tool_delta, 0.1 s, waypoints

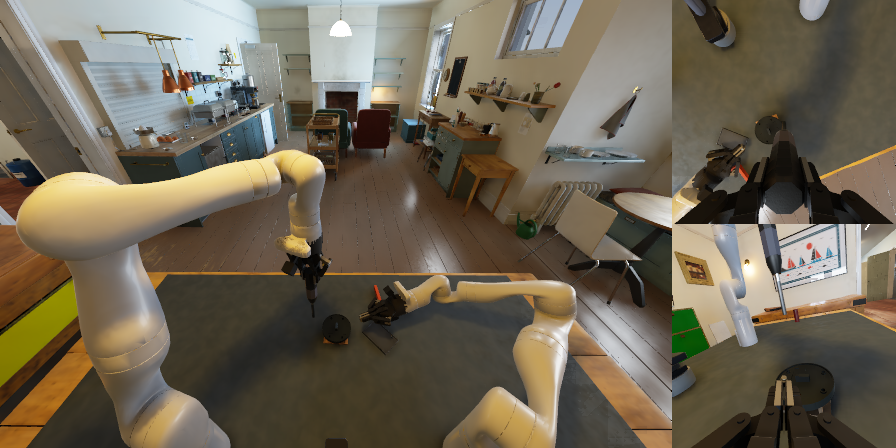R 110 745 473, -95 15 -28, -25 21 95, 2. L -74 483 439, -1 100 -1, -90 0 43, 32. Camera 843, 0 58 82, 100 0 0

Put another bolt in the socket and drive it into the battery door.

R500500499500498500499 L447419498501499500490
